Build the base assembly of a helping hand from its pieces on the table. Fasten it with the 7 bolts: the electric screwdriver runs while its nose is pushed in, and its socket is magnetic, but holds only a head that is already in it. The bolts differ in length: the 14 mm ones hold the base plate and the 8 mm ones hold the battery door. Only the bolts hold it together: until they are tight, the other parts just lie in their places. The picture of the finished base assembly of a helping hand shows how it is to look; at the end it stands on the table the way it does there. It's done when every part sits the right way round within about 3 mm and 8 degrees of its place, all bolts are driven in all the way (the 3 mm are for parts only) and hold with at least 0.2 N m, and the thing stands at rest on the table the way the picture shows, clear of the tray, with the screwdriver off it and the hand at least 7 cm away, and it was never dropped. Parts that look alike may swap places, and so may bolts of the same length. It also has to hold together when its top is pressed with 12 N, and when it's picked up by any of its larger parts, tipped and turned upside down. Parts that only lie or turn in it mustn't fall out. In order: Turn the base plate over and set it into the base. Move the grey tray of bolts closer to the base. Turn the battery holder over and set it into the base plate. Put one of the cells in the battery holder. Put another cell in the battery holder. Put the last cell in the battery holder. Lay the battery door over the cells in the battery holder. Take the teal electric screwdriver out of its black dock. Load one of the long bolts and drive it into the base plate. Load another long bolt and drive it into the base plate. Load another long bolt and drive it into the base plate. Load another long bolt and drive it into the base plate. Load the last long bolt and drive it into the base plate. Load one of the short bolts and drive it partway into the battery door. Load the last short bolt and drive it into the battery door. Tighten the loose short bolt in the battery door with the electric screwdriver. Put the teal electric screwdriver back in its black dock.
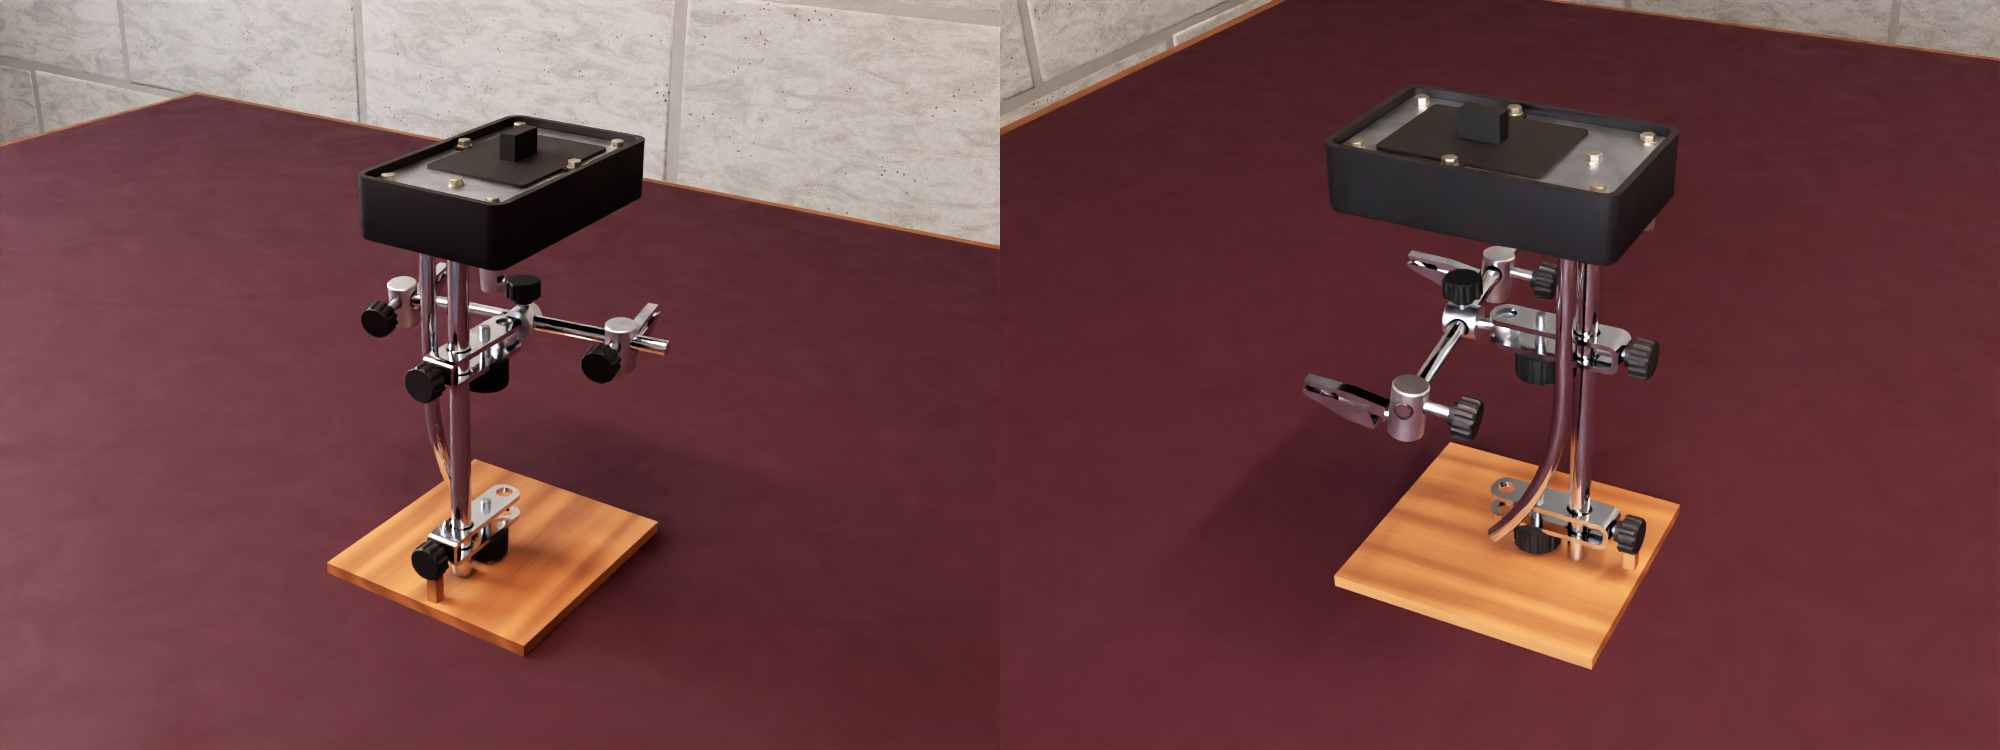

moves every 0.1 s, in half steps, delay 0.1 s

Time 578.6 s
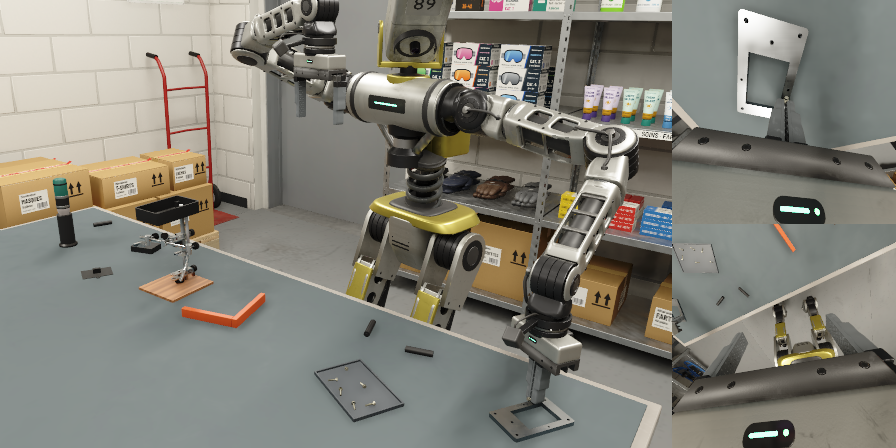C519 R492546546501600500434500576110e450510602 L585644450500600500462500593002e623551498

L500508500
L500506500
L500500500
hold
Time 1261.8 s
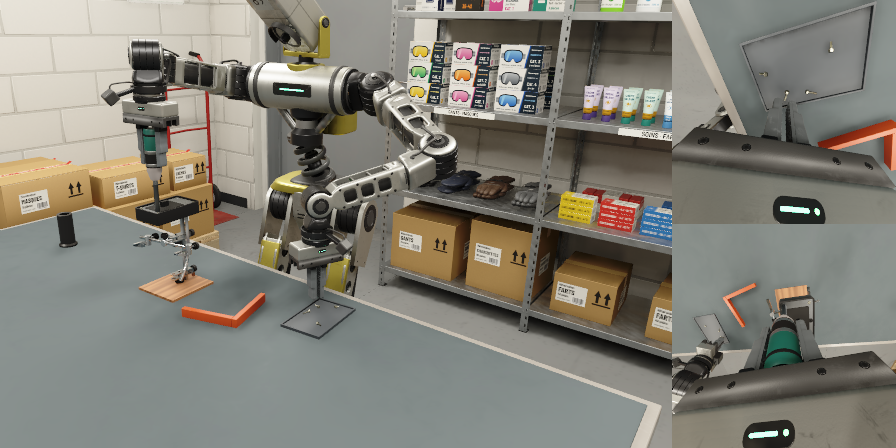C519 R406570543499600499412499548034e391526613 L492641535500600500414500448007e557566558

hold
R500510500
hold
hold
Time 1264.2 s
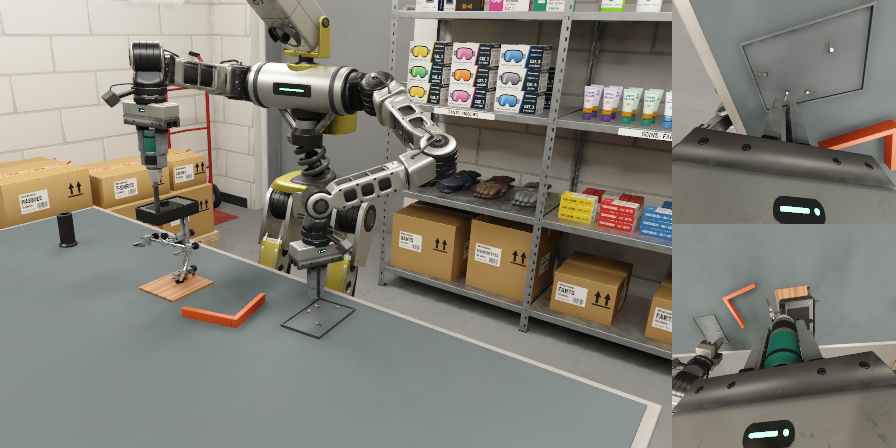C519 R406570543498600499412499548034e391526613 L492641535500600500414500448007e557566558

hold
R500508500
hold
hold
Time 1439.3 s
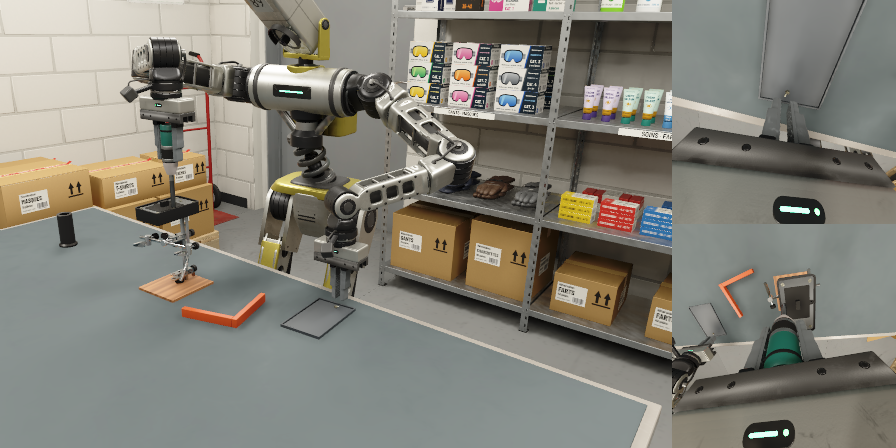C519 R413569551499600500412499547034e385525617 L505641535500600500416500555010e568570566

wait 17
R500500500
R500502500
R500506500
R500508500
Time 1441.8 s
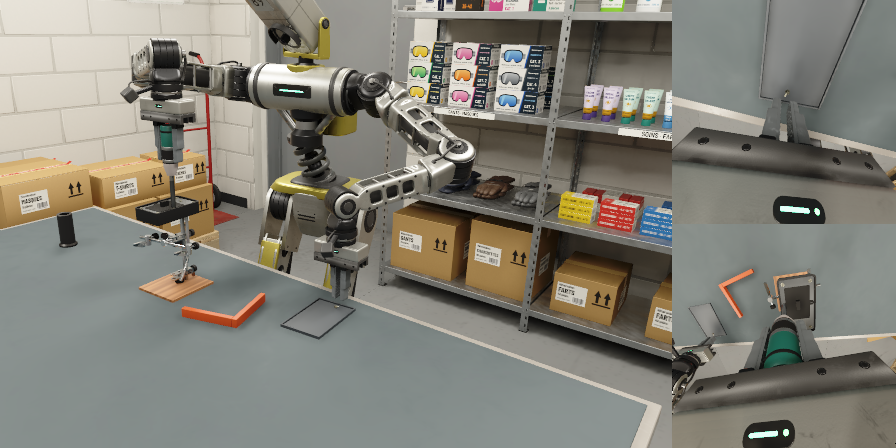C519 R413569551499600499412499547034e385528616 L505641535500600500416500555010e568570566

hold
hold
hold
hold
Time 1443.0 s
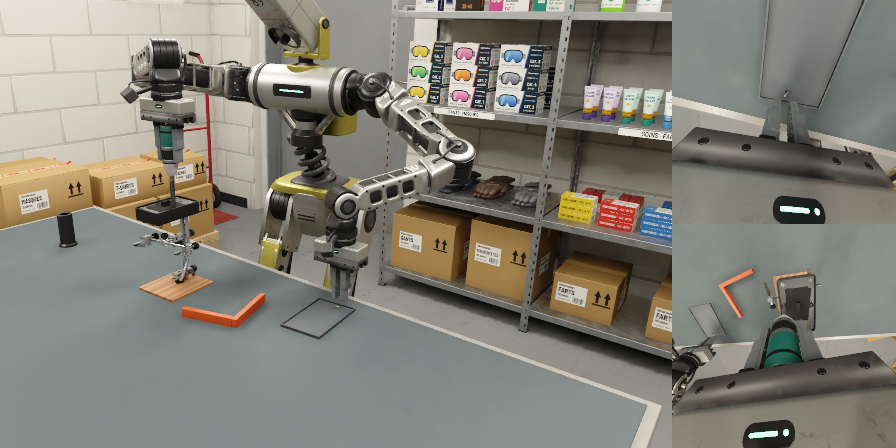C519 R413570551499600499412499547034e385528616 L505641535500600500416500555010e568570566

hold
hold
hold
hold
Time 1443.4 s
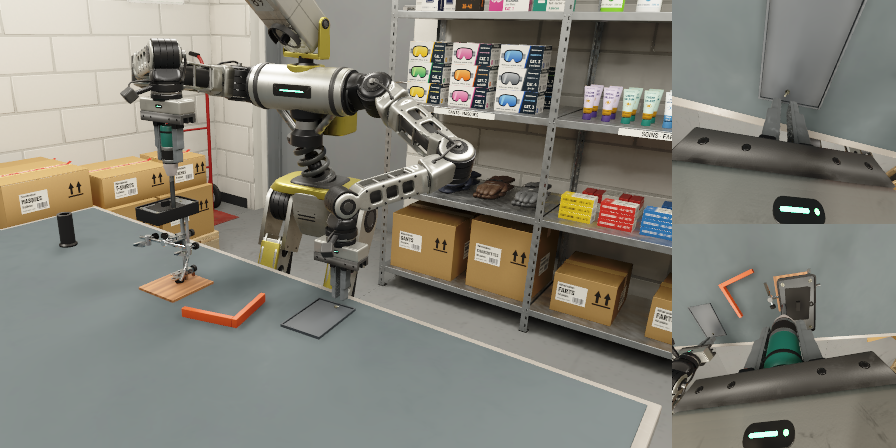C519 R413570551499600499412499547034e385528616 L505641535500600500416500555010e568570566

hold
hold
hold
hold
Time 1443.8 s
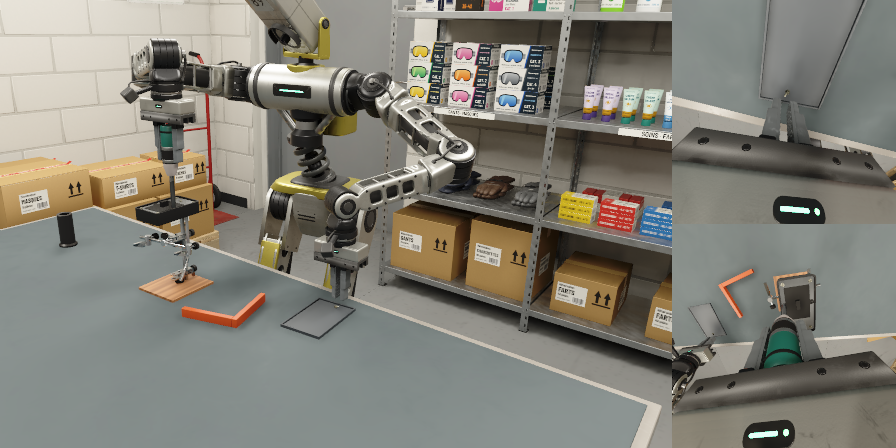C519 R413570551499600499412499547034e385528616 L505641535500600500416500555010e568570566

hold
hold
hold
hold
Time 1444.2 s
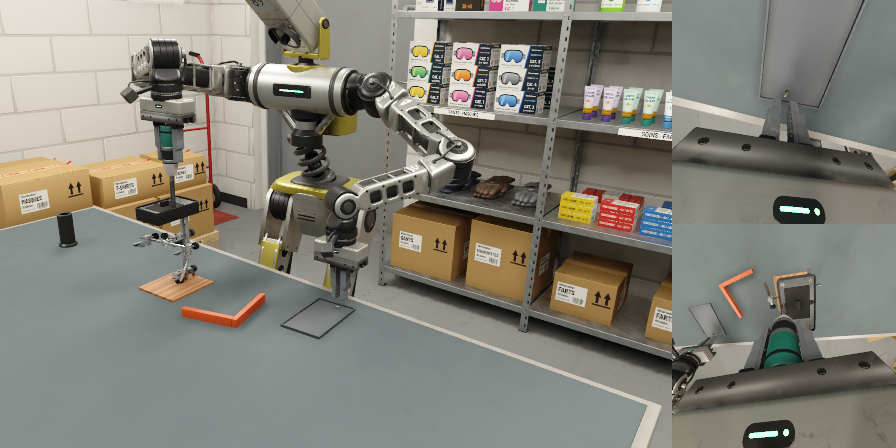C519 R413570551499600499412499547034e385528616 L505641535500600500416500555010e568570566

hold
hold
hold
hold
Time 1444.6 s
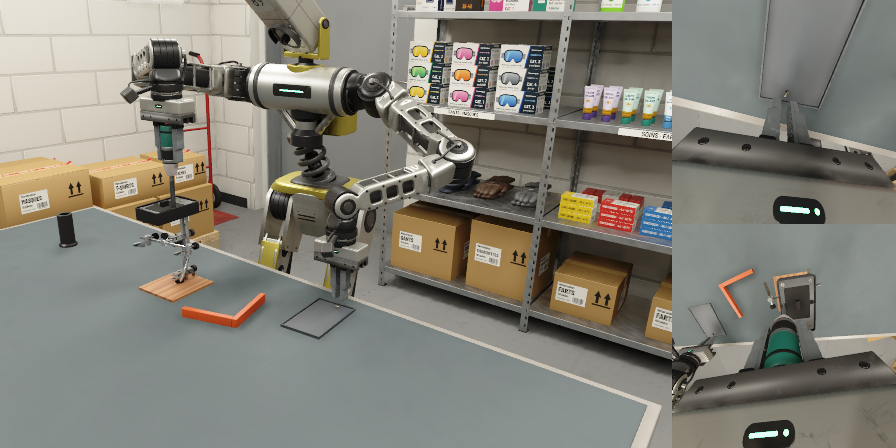C519 R413570551499600499412499547034e385528616 L505641535500600500416500555010e568570566

hold
hold
R500504500
R500500500
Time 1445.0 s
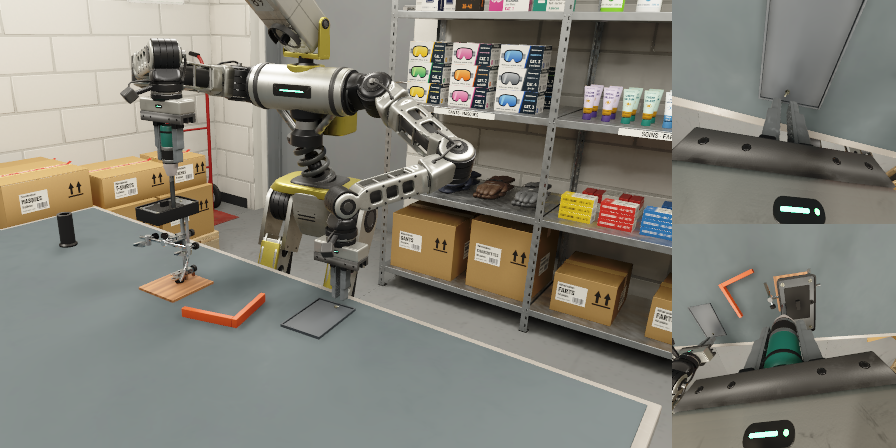C519 R413570551499600499412499547034e385528616 L505641535500600500416500555010e568570566

R499494499
R499490499
R500486500
R501484501
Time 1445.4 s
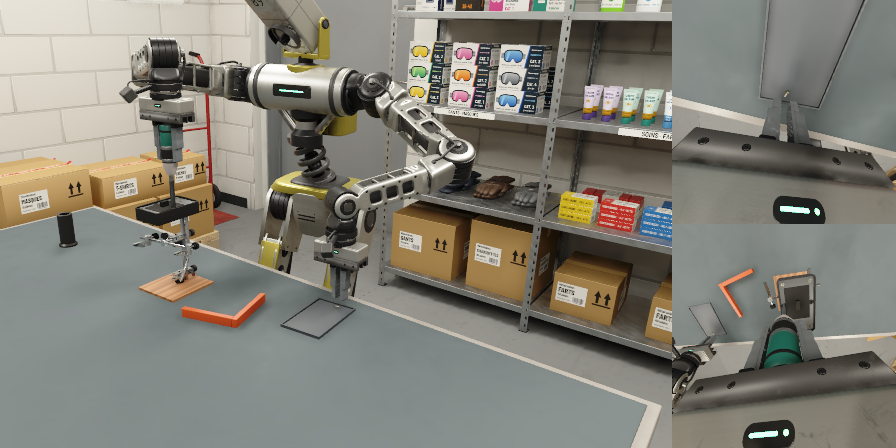C519 R412569551499600500412499547034e385528616 L505641535500600500416500555010e568570566

hold
hold
hold
hold
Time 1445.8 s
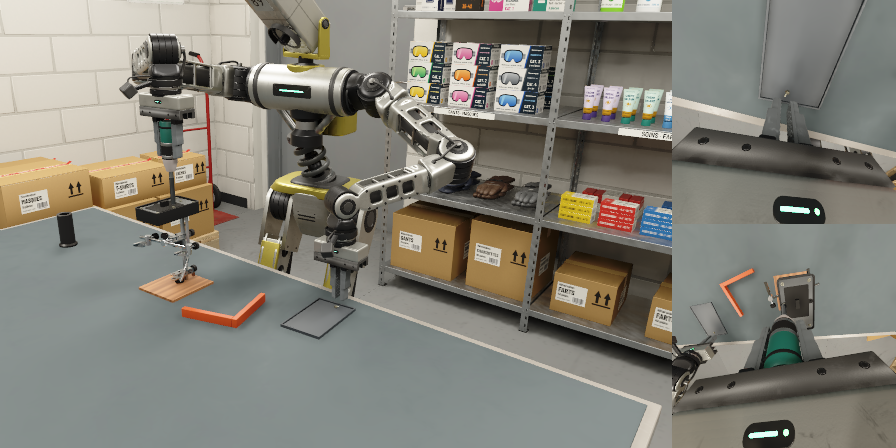C519 R412567551499600500412499547034e385527616 L505641535500600500416500555010e568570566

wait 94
L499500499500504500500
L497502497500510500500
L494504494500518500500
L491506489500528500500
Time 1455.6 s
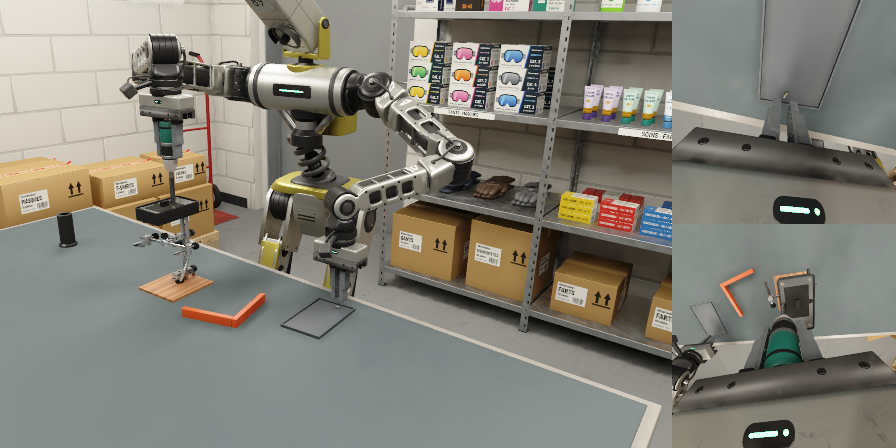C519 R412567551499600500412499547034e385527616 L505642535500600500419500559010e568570566

L490506487500530500500
L491504492500526500500
L496502496500516500500
R500498500 L498500496500508500500
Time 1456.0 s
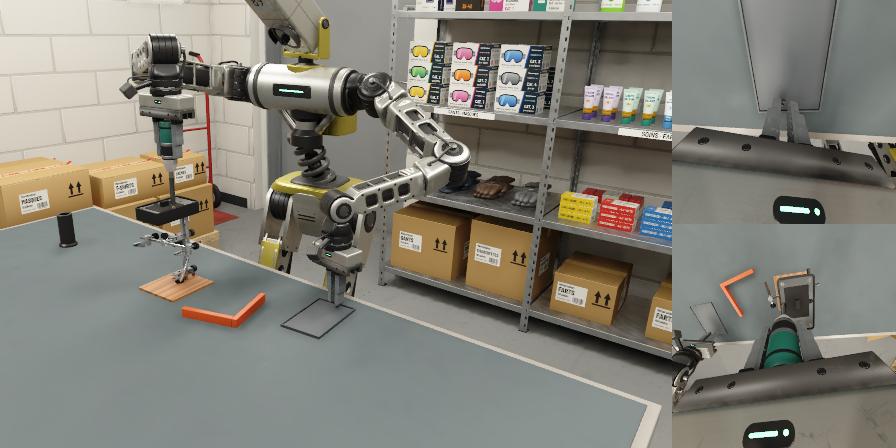C519 R412567551499600500412499547034e385527616 L503643533501600500432500573010e565571565

hold
L500500500
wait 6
L500502500
L500506500
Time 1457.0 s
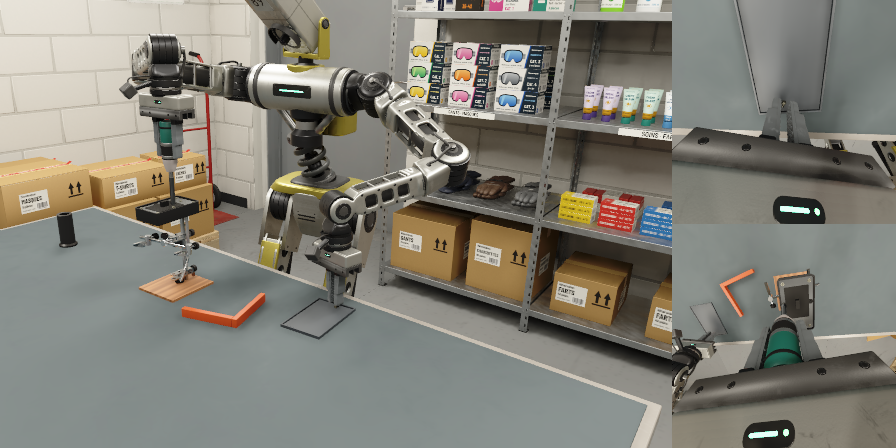C519 R412567551499600500412499547034e386527616 L503643532500600500434500575010e565571565

L501508501
L501510501499498501500
L500510500
L500508500500500500500
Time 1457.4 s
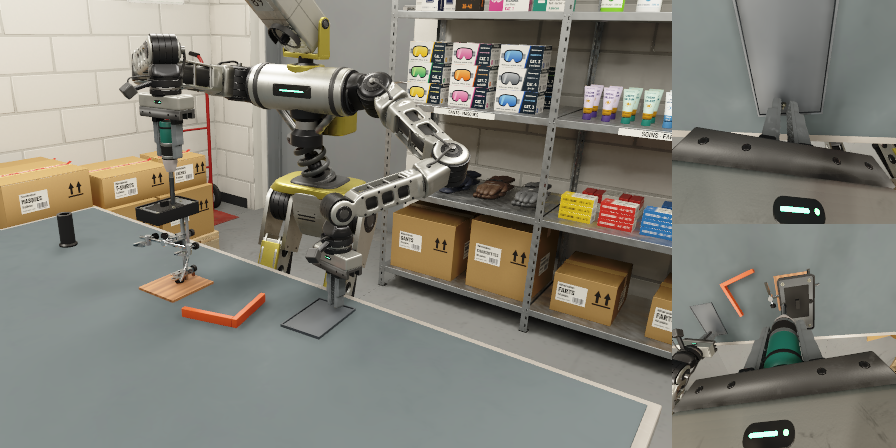C519 R412567551499600500412499547034e386527616 L503645533500600499433500574010e565571565

L500508500
L499508501
L499508501
L500508500
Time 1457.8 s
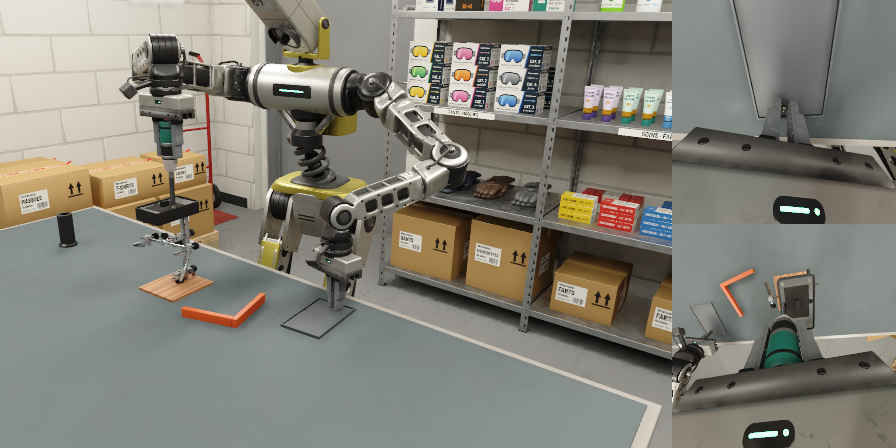C519 R412567551499600500412499547034e386527616 L503646533500600500433500574010e564572565

L500500500
hold
hold
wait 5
L500500500500500500497
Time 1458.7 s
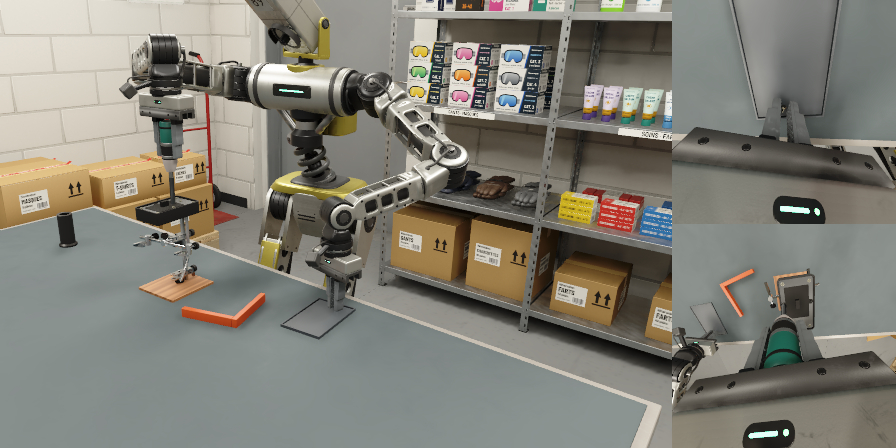C519 R412567551499600500412499547034e385527616 L503646533500600500433500574010e564572565

hold
hold
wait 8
L500496500
L500492500
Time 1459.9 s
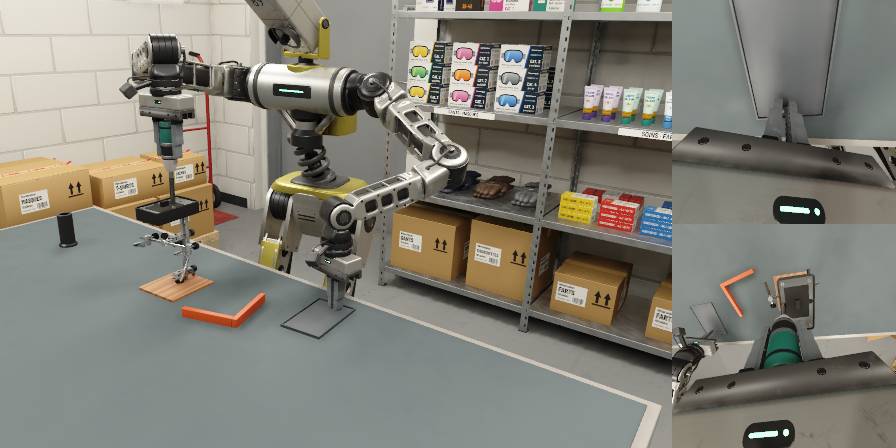C519 R412567551499600500412499547034e386527616 L503646533500600500433500574007e564572565

L501490499500506500500
L500490497500516500500
L498494496500530500500
L497498494500544500500
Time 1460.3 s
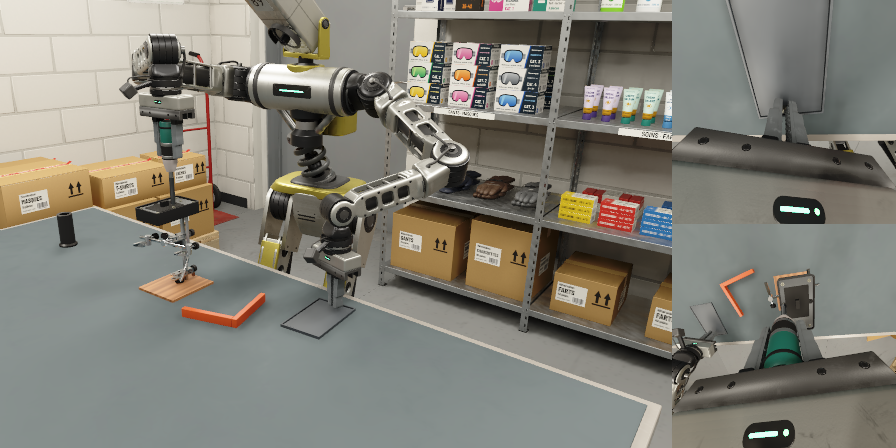C519 R412567551499600500412499547034e386527616 L502644532500600500439500580007e564572565

L496500493500550500500
L493498493500552500500
L494498494500554500500
L496500493500552500500
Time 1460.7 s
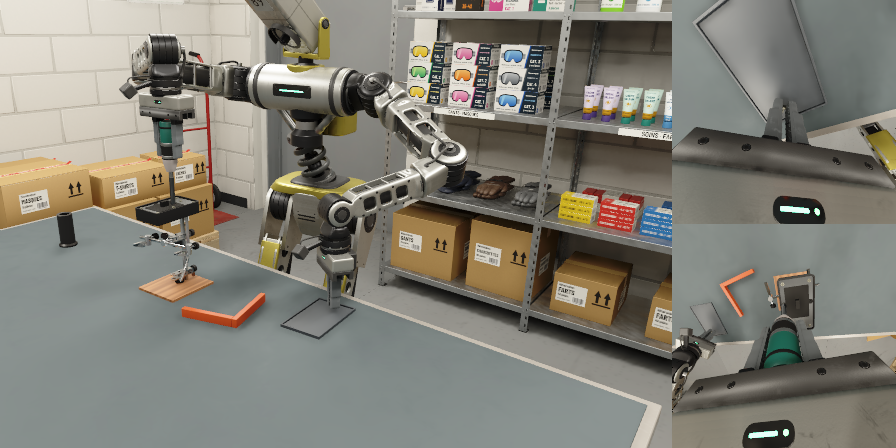C519 R412567551499600500412499547034e386527616 L501644531500600500472500596007e563571564

L497502494500546500500
L496504496500538500500
L497506497500524500500
L499508499
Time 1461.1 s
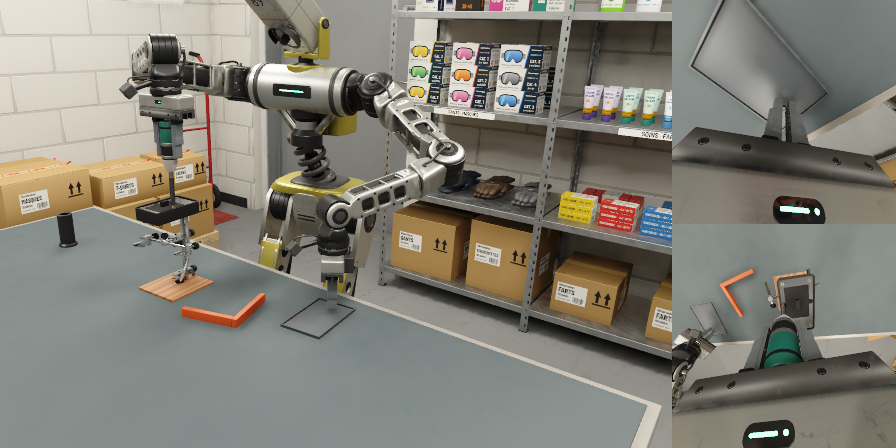C519 R412567551499600500412499547034e386527616 L500645530500600500504500600007e562570563

L500508500
L501506501
L501504501
hold
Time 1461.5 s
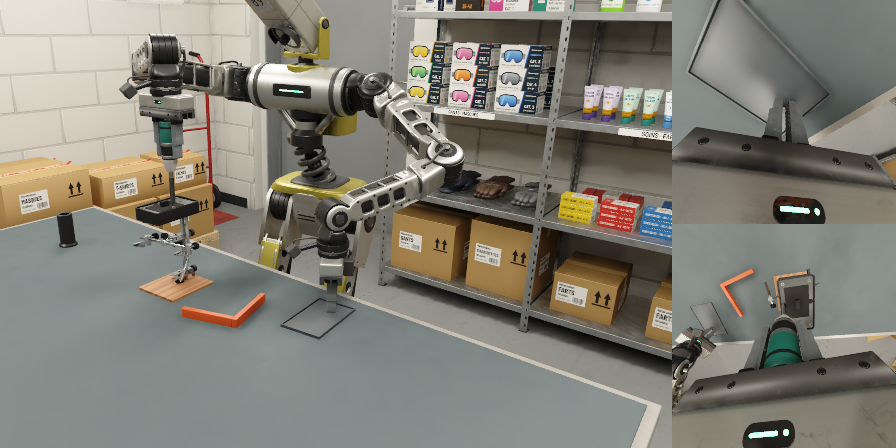C519 R412567551499600500412499547034e386527616 L501646530500600500505500600007e561571563

L500500500
hold
hold
L500500500500500500505
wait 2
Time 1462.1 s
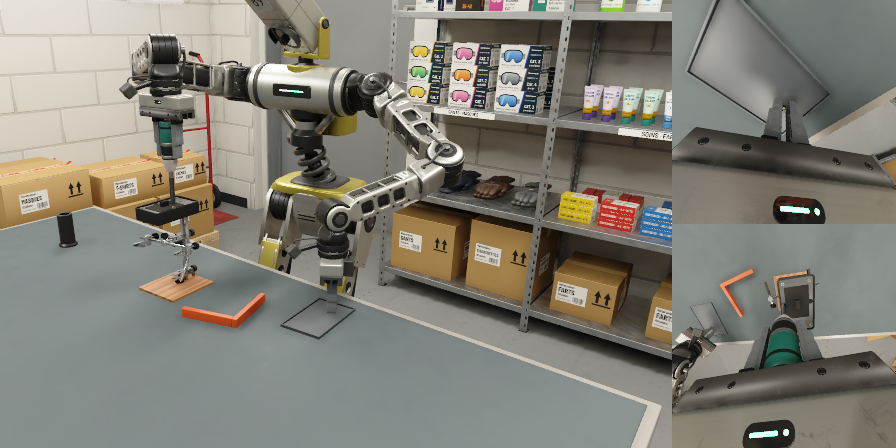C519 R412567551499600500412499547034e385527616 L501646530500600500505500600012e561571563

L500496500
L500492500
L506486500
L508482500
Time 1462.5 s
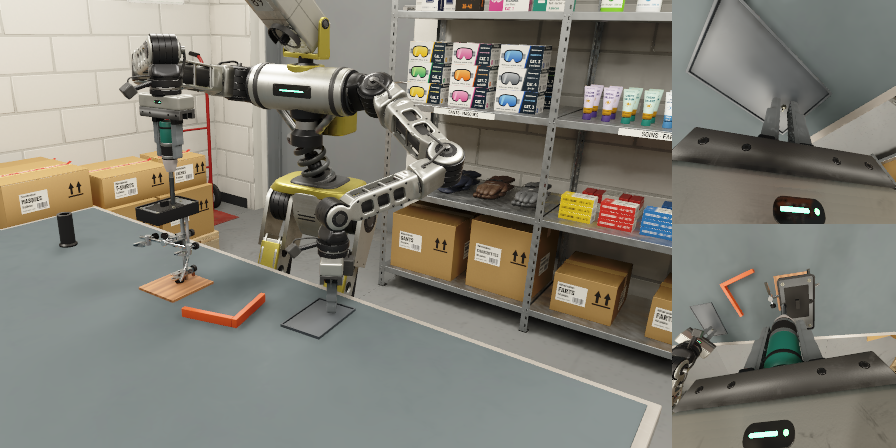C519 R412567551499600500412499547034e385527616 L501645530500600500505500600012e562571563

L513482498
L513484498
L511490500
L508494500
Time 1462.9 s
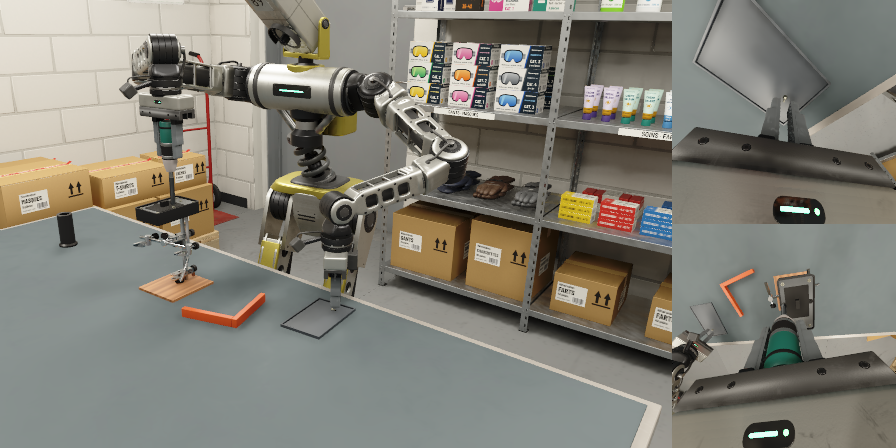C519 R412567551499600500412499547034e386527616 L503642530500600500505500600012e564569563

hold
L501498499500502500500
hold
L500500500
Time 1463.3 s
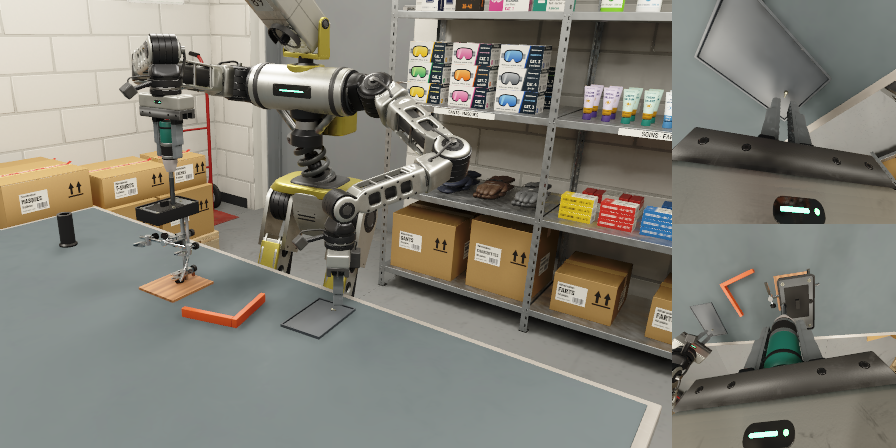C519 R412567551499600500412499547034e385527616 L504641529500600500506500600012e565568563

hold
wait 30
L501504501
L501508501500498500500
L501510501
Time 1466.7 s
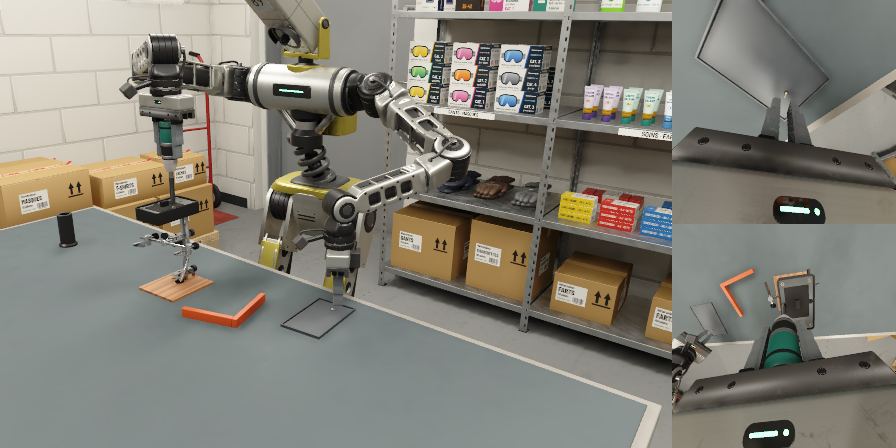C519 R412567551499600500412499547034e385527616 L504641529500600500506500600012e565568563

L500510500
L500510500
L501510501
L501510501
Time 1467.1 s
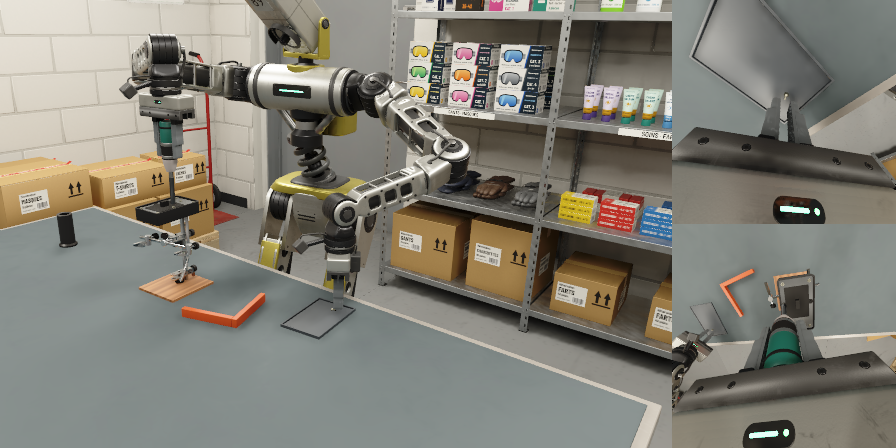C519 R412567551499600500412499547034e385527616 L504644529500600500505500600012e565569564

L500508500
L500508500
L500510500
L501510499
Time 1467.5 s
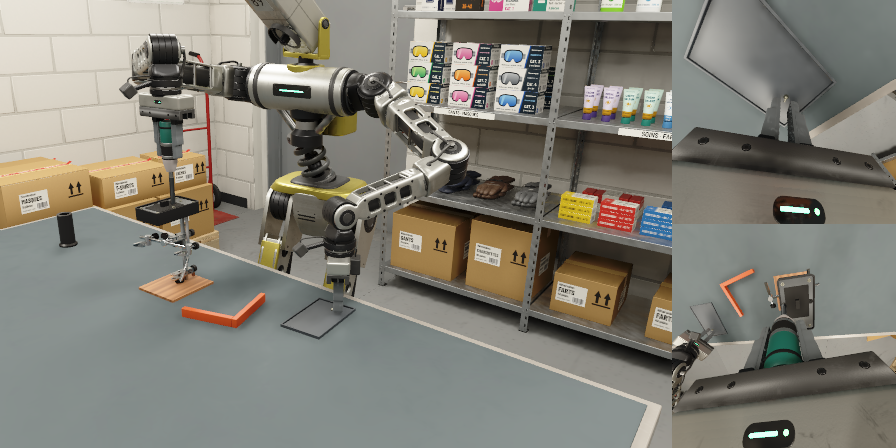C519 R412567551499600500412499547034e385527616 L504645530500600500505500600012e564570564

L501506499
L500500500
hold
hold
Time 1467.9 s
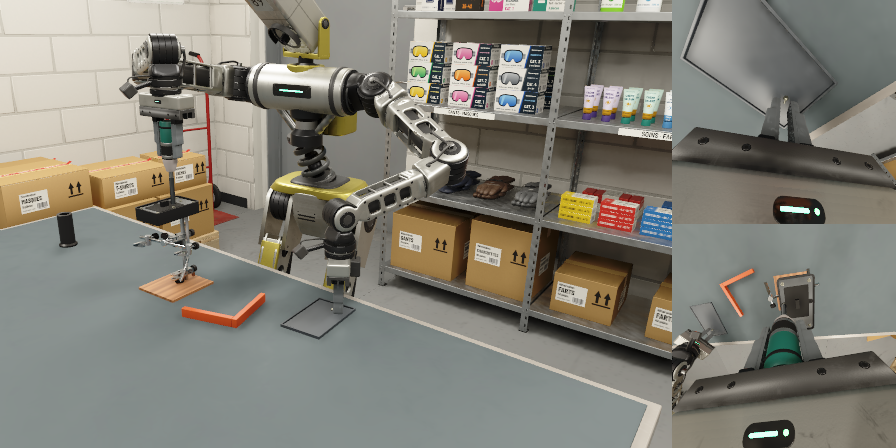C519 R412567551499600500412499547034e386527616 L504646530500600500505500600012e564570564

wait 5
L500500500500500500488
hold
hold
hold
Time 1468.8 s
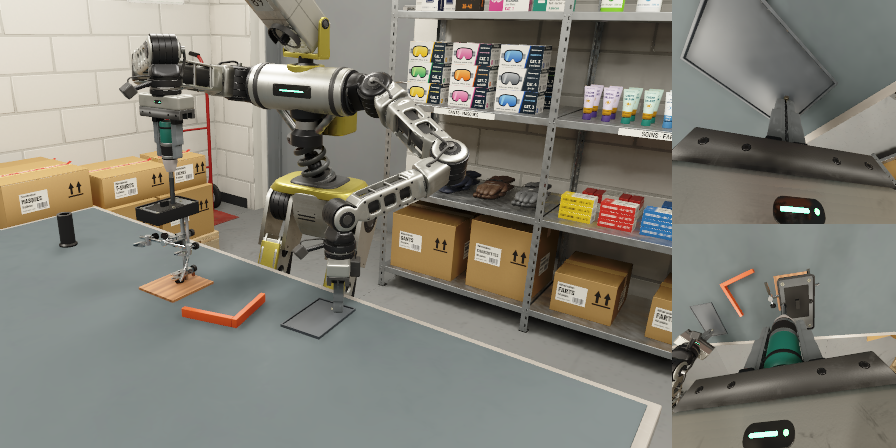C519 R412567551499600500412499547034e385527616 L504646530500600500505500600001e564570564

hold
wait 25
R500494500 L500494500
R501490501 L497488503502500504500
R504486501 L487480510504502510500
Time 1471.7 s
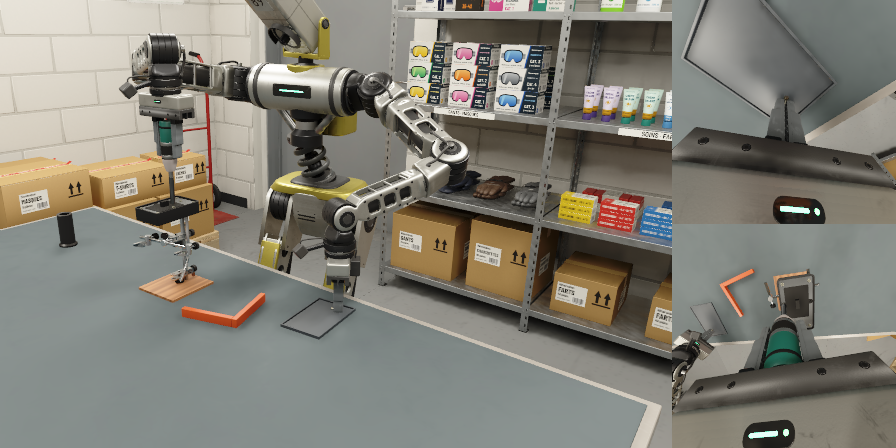C519 R412567551499600500412499547034e386527616 L504646530500600500505500600002e564570564

R509486503 L475474520507506518500
R521488507 L455466532512508531500
R538492515 L440464542516512541500
R558500520 L430460550518514548500
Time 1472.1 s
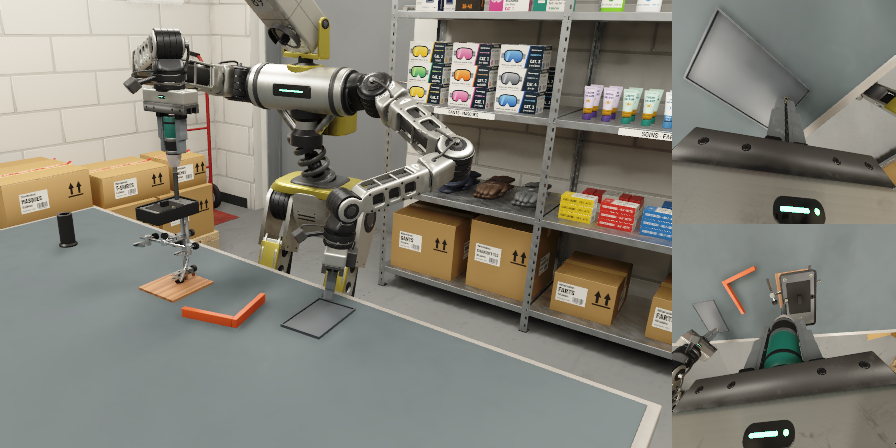C519 R416565552499600500412499547034e386525616 L497639535483598507510495599002e567568565

R573508523 L426460554517514552500
R581514525 L428458552517514555500
R584516525 L429458554515514556500
R584516528 L429456554514512558500
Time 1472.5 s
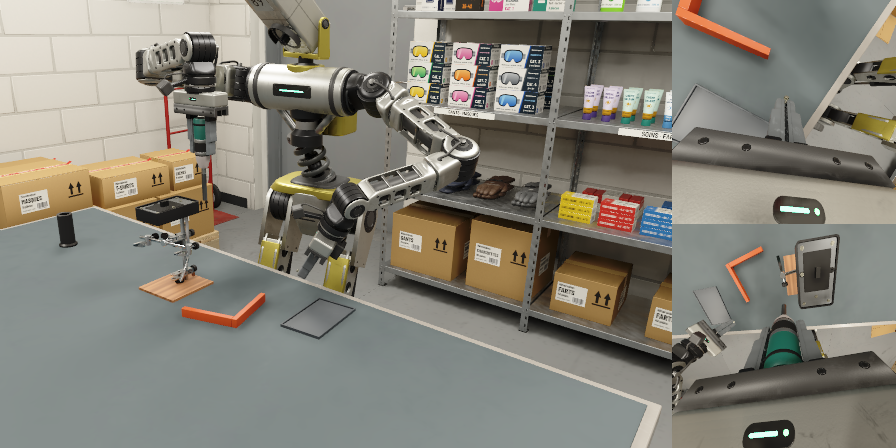C519 R431567557499600499412499547034e389526614 L482631546449583522524489596002e570569568

R584516528 L429456554512510556500
R581516528 L432454554512510556500
R575518525 L433454552511508555500
R561522520 L442458546510506551500
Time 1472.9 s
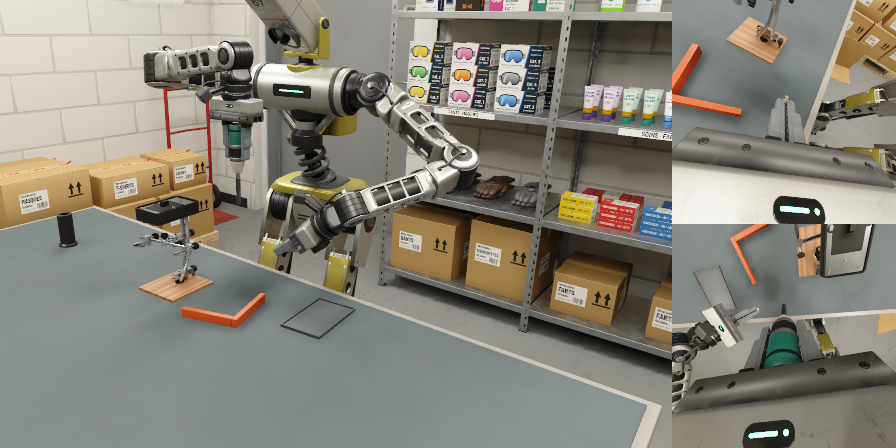C519 R449571563499600499412499547034e395527610 L467621557423554534536493593002e571574572

R544526515 L453464538507506542500
R526526508 L467474526503504531500
R510524504 L479484516502502518500
R501518501 L492494509
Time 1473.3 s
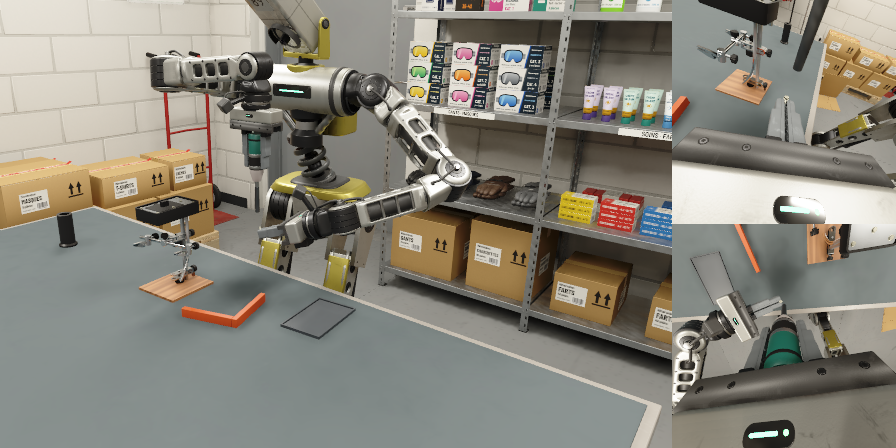C519 R457576565499600500412499548034e399529608 L458615565412529538540499592002e568583576

R500510500
L501500501500500500500
R500500500
L500500500
hold
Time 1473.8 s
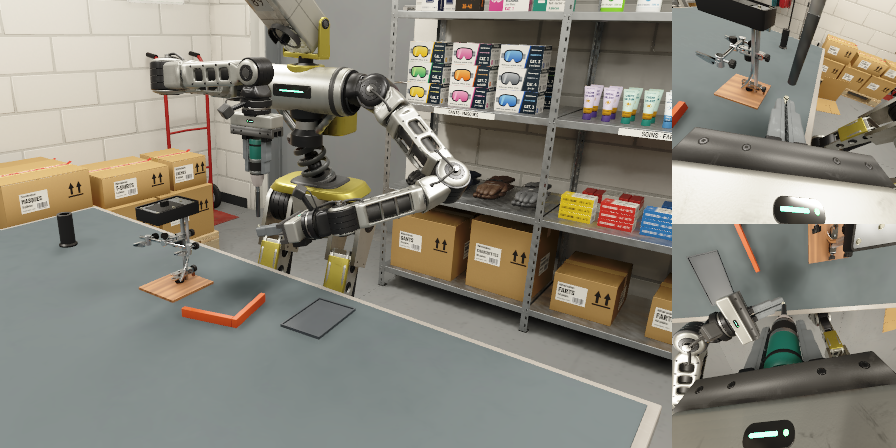C519 R457579565499600500412499547034e399531607 L457614565412528538540500592002e568585577

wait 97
R500502500
R500510500
R501516499
R501516499
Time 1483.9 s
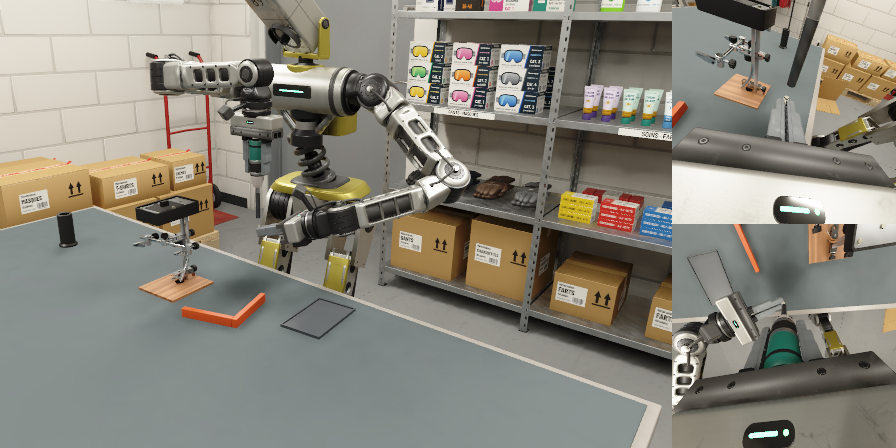C519 R457580565499600500412499547034e399531607 L457614565412528538540500592002e568585577

R500514500
R500514500
R500510500
R499504499
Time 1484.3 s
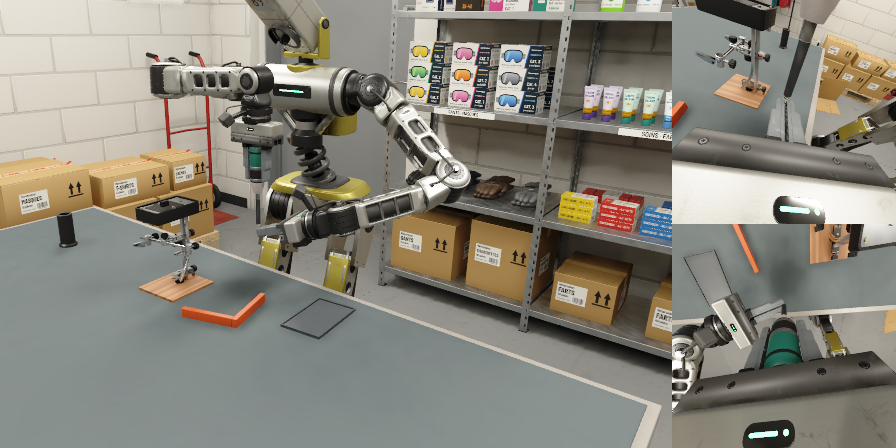C519 R457583565499600499412499547034e399533607 L457614565412528538540500592002e568585577

R499500499 L500498500
R500500497
R503500500
hold
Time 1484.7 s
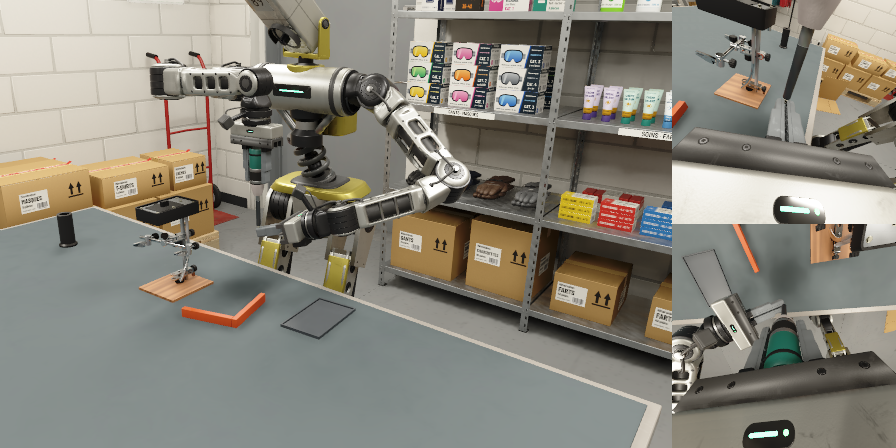C519 R457584565499600500412500547034e399533607 L457614565412528538540500592002e568585577

R502500504
hold
R497500503
hold
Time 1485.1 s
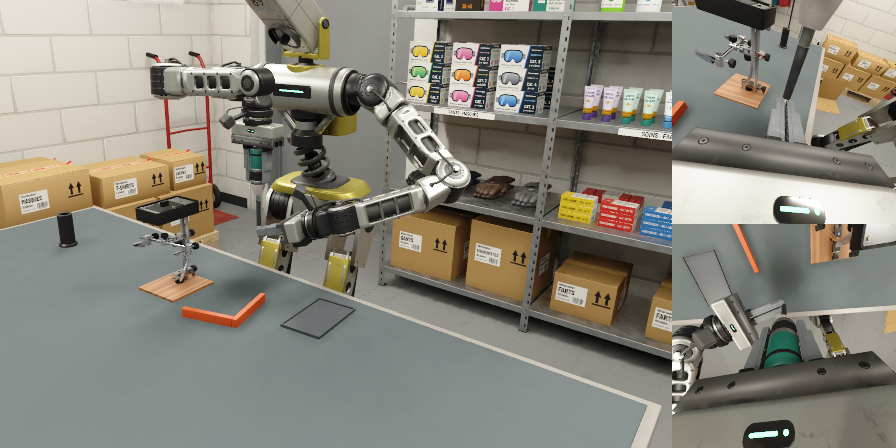C519 R457584565499600499412499547034e399533607 L457614565412528538540500592002e568584577

R497500500
R497500497
R499502499
R500504500 L500498500501500501500
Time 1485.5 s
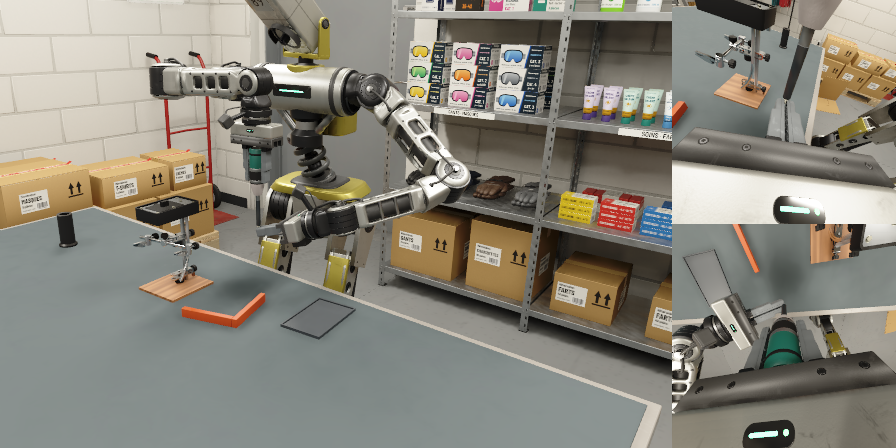C519 R457584565500600499412500547034e399533607 L457614565412528538540500592002e568585577

R501508501
R500514500
R500516500
R500512500
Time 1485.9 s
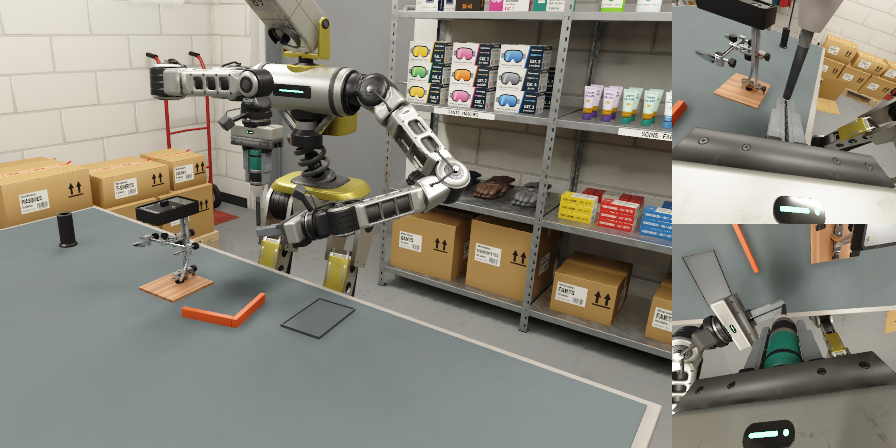C519 R457585565499600500412500547034e399534607 L457614565412528538540499592002e568585577

L500494500502500507500
L499494501506500514500
L497494503509500520500
R500506500 L497494503510500524500
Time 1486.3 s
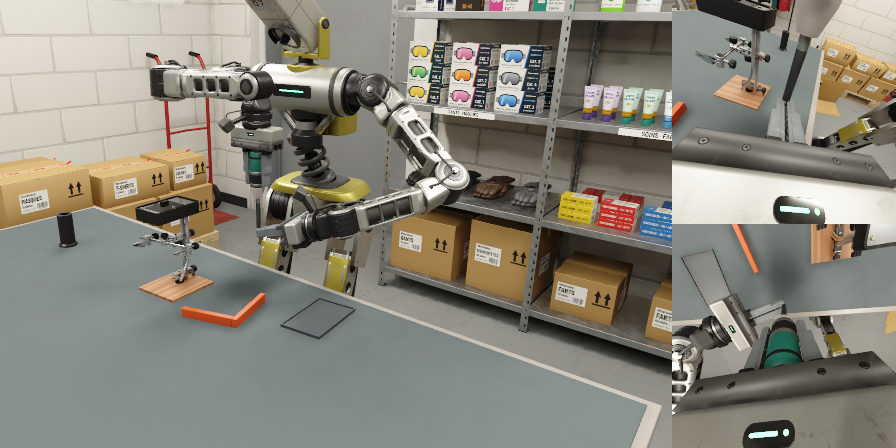C519 R457586565499600500412500547034e399534607 L457614565411524539540500592002e567586578

L497496503510500527500
L497496503512500528500
L497496503509500522500
hold
